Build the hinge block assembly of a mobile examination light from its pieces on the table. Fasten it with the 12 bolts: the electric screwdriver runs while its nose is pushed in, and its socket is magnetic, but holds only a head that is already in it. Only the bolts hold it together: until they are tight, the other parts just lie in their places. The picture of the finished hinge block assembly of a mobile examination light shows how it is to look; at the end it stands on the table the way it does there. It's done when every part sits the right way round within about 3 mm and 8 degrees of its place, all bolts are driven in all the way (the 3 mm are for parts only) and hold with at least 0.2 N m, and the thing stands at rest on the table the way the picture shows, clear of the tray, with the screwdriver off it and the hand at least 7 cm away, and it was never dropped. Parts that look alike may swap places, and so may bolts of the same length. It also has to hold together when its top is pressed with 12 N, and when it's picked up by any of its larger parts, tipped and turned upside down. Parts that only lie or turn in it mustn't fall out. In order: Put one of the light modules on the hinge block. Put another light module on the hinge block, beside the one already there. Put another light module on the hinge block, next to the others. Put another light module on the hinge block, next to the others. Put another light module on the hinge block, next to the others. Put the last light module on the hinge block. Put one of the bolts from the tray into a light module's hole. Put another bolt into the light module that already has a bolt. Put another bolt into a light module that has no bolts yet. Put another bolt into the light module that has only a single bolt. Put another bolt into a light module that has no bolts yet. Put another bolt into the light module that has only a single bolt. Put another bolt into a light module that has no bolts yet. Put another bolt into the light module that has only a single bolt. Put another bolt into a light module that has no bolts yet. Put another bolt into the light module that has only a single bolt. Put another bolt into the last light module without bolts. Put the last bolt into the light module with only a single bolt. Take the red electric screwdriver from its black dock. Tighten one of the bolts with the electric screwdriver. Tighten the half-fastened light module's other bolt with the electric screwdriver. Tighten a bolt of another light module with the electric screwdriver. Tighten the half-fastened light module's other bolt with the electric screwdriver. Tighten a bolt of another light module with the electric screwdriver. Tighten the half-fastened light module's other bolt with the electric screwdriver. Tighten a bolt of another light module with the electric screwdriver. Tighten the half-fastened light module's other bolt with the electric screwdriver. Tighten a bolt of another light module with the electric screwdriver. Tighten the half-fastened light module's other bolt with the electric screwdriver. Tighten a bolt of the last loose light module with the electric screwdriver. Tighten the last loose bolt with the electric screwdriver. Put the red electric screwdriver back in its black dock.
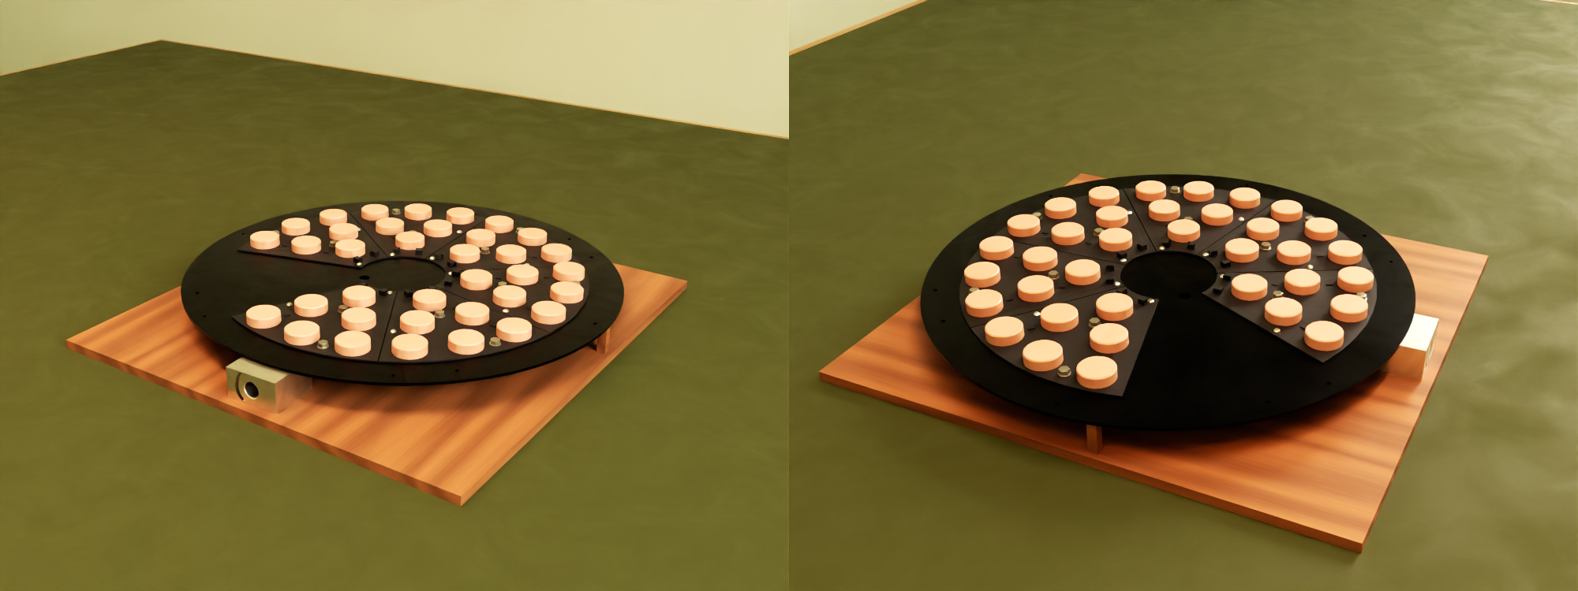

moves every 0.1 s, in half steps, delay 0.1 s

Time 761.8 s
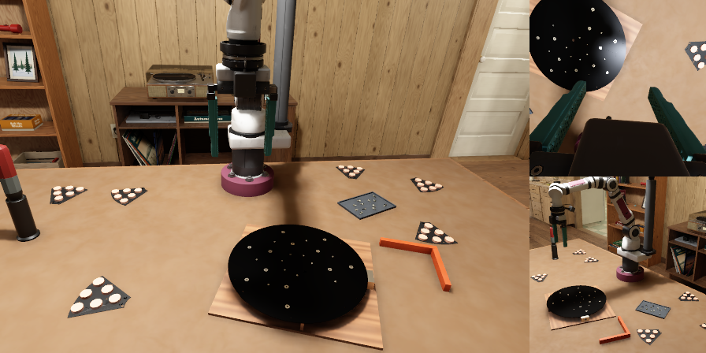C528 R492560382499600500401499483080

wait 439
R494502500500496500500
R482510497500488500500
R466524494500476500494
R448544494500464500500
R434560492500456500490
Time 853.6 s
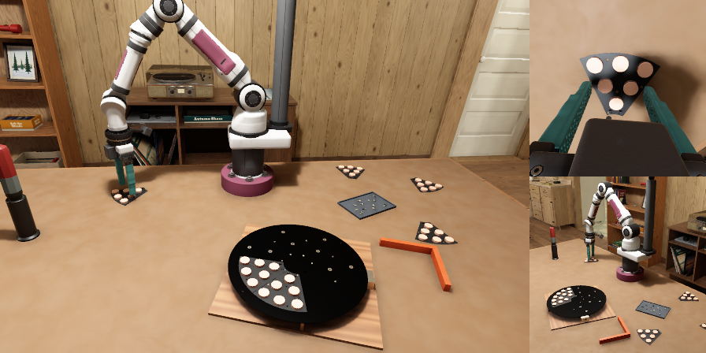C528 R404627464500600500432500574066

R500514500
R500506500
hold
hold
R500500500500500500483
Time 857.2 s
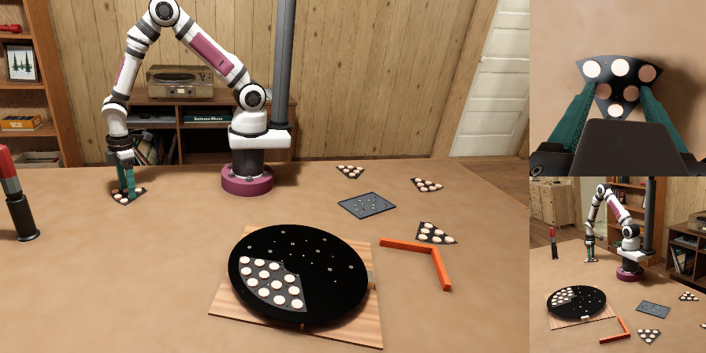C528 R404630464499600500432499574056

R502456496500502500500
R511446485501506498500
R526448469501512498500
R549464449501520498500
R566478434499526497500
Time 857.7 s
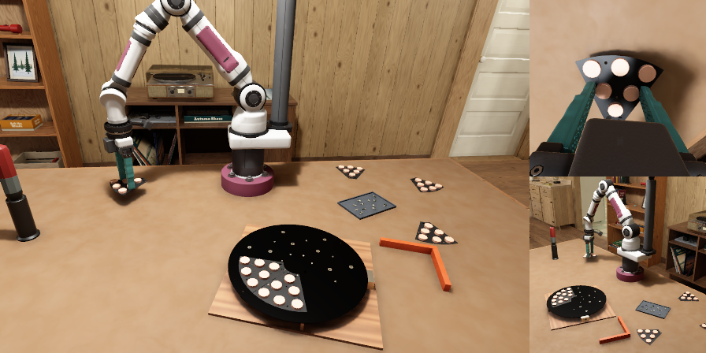C528 R407619461499600501436499577056

R574484431498530499500
R578486431498532499500
R581486434497532497500
R583486435497532497500
R586490438497534497500
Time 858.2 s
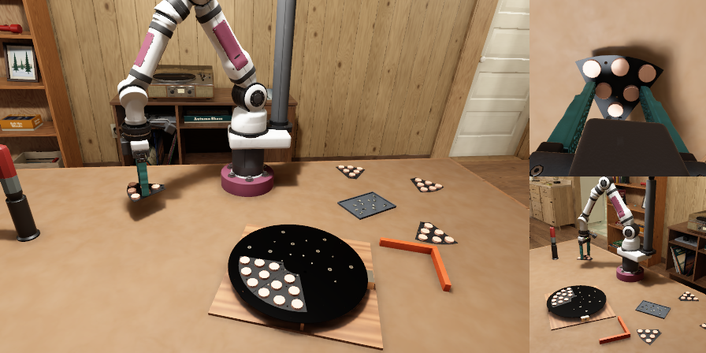C528 R426614443498600501459498591056

R589492442497536497500
R589494442497536497500
R589494442499536497500
R591494442499538497500
R591496442497538497500
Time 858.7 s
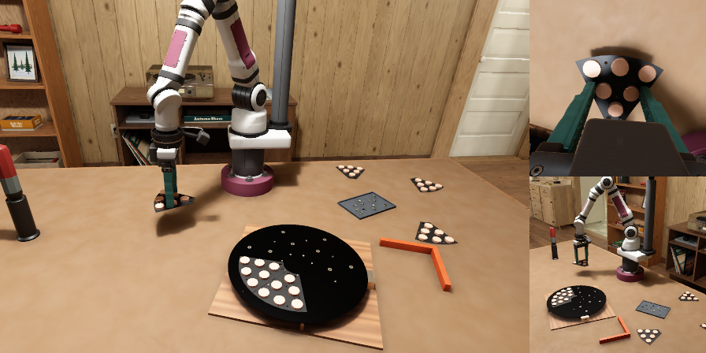C528 R450612427498600501491499600056

R593500443497536497500
R593504443497536497500
R593506448497534497500
R594506450497534497500
R597506454498534495500
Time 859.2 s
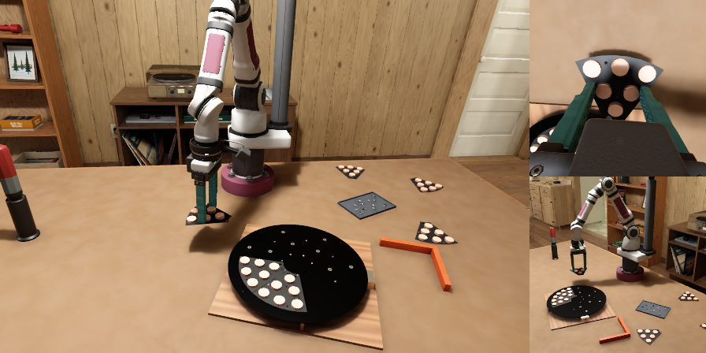C528 R475612412498600501524500597056

R601506455498532495500
R601506460499530497500
R592508465499528497500
R573518474499522497500
R552526485499514497500
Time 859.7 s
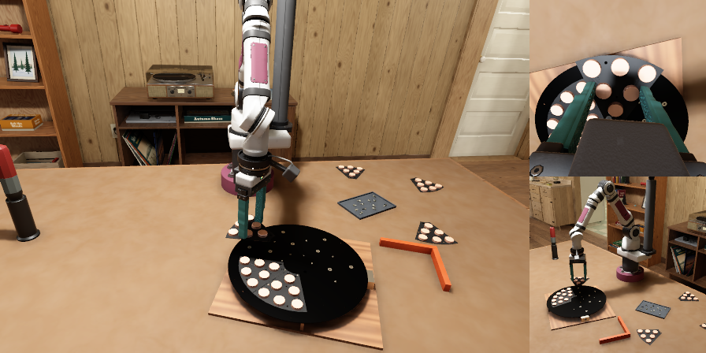C528 R501613401499600501551500586056

R527532492
R508530497499502497500
R501518498
R500506500
hold
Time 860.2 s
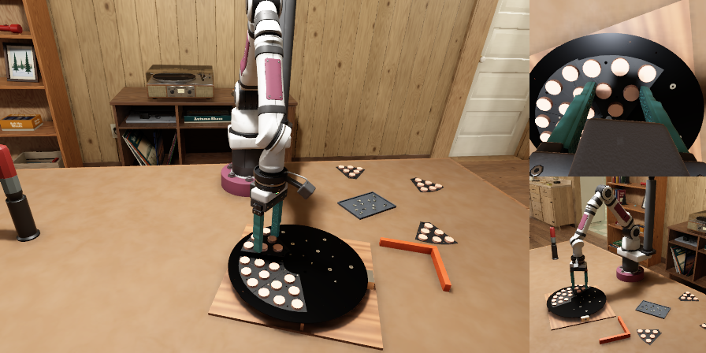C528 R508620398500600500557500582056

hold
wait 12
R499506502
R499512502
R497514501
R497512501
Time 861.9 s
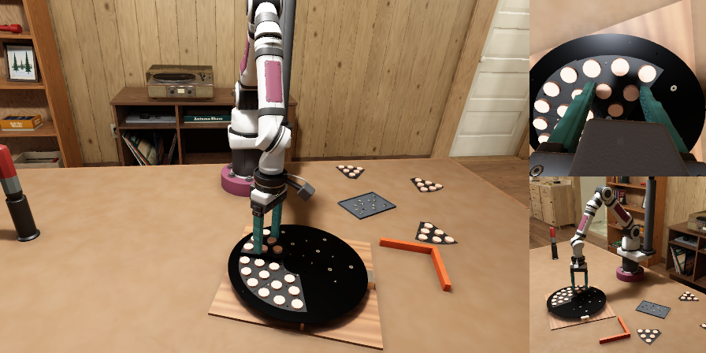C528 R508621399500600500557500583056

R500508500
R500506500
hold
hold
hold
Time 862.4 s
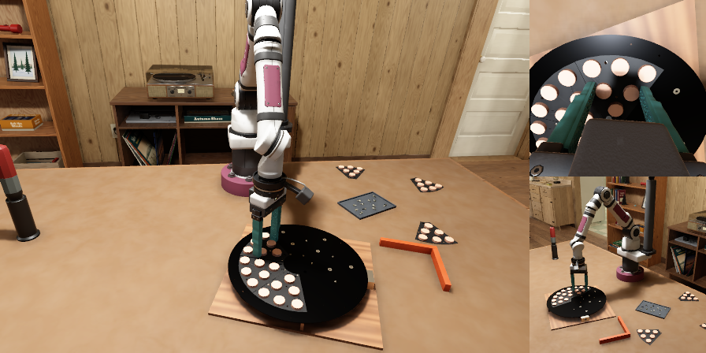C528 R508623399501600500557499582056

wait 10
R500502500
hold
hold
hold
hold
hold
hold
R500500500500500500514
R500500500500500500505
hold
hold
hold
hold
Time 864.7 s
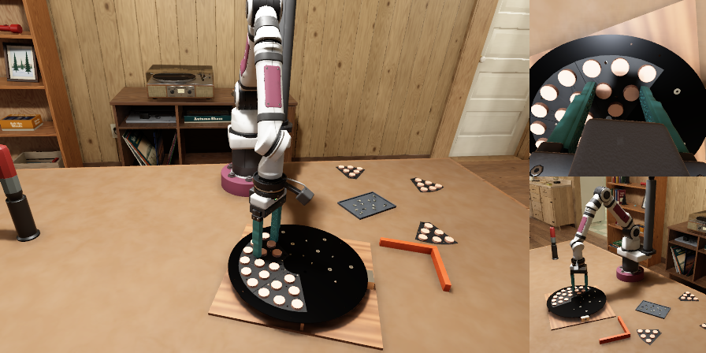C528 R508624399500600500557500582056

hold
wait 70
R500498500
R500480500
R504462502500498500500
R524456514500490500500
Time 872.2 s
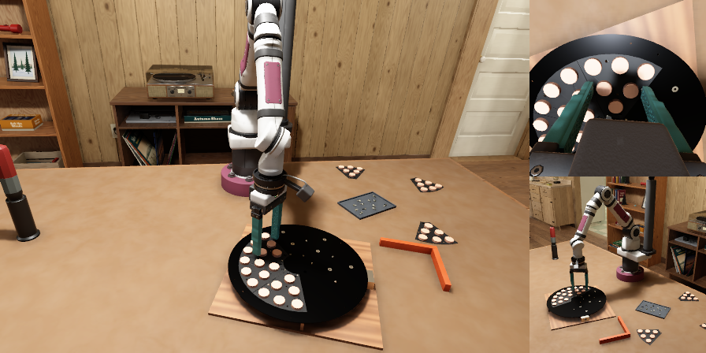C528 R508621399500600500557500582061

R548460531500480500504
R569474543500470500500
R583486551500462500500
R586492559503458499500
R585494566503458499500
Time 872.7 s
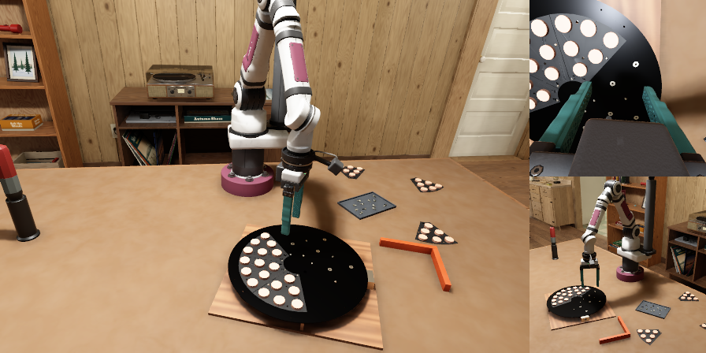C528 R524613409499600499534501594065

R581496570503458499500
R578494573503456497500
R575496576503456497500
R573496580502456496500
R567498584503454499500
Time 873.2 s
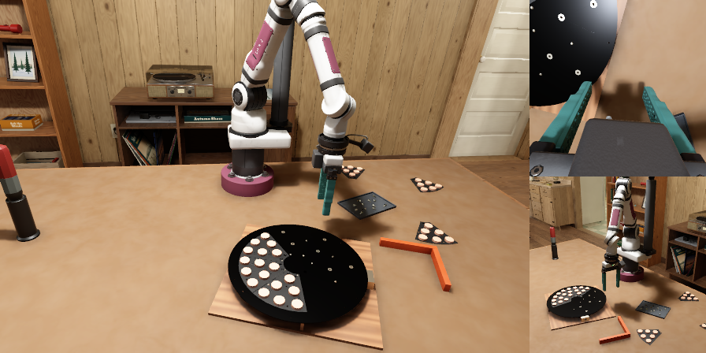C528 R544611429499600499495501600065

R564500587503454499504
R563502589503454497500
R562502591503452497500
R558504589503452497497
R557508588504454500500
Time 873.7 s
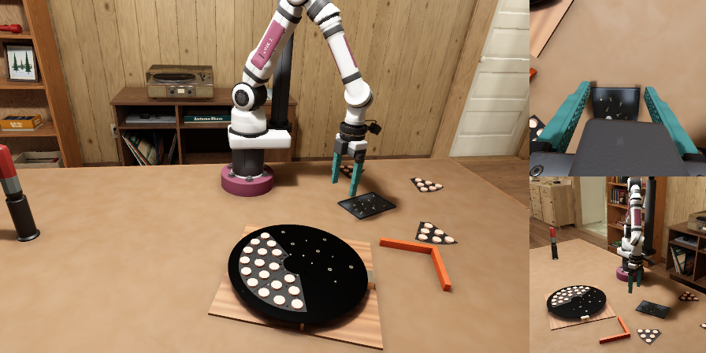C528 R561611452499600498453501588069

R554510589504456500500
R552508593503456497500
R551508597503456497500
R548508600504458500500
R540510601504458500500
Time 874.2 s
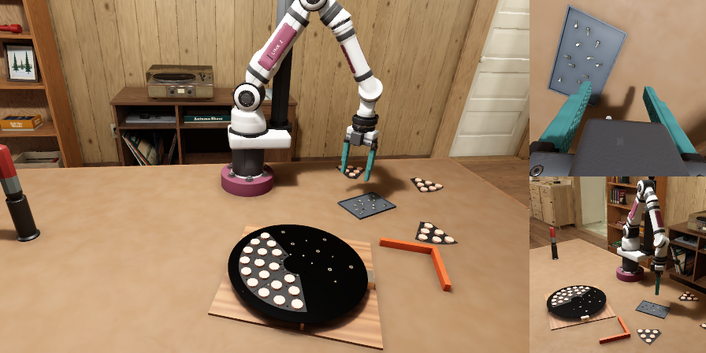C528 R574613477499600499422500562066

R535512599503460497500
R530512601503460497500
R526512604504462500500
R522514604504464500500
R514514601503466499500
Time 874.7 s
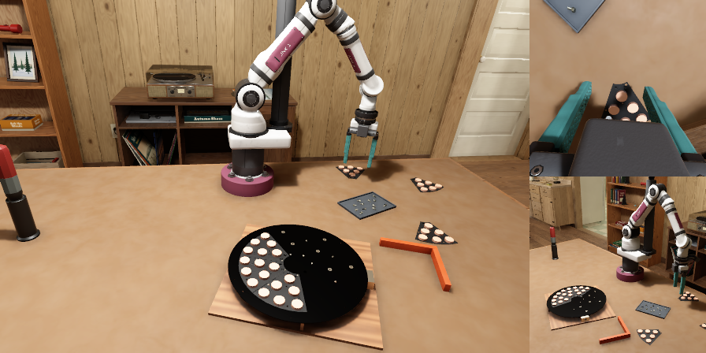C528 R582616504500600499405500530066

R508522581503472499500
R505530556503480499500
R503534529
R501532509503496499500
R502520501
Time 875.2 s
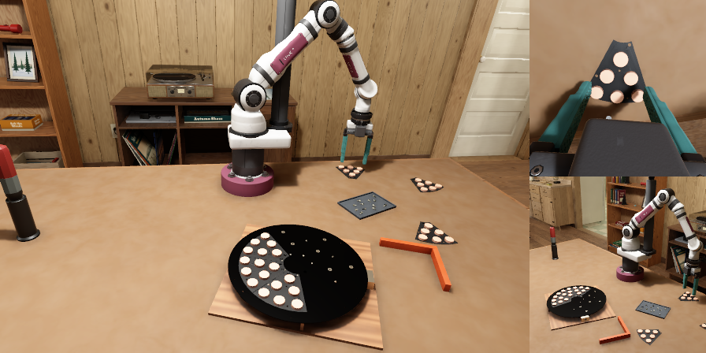C528 R584623519500600499401500512066

R500508500
hold
hold
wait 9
R499508497
R496520494
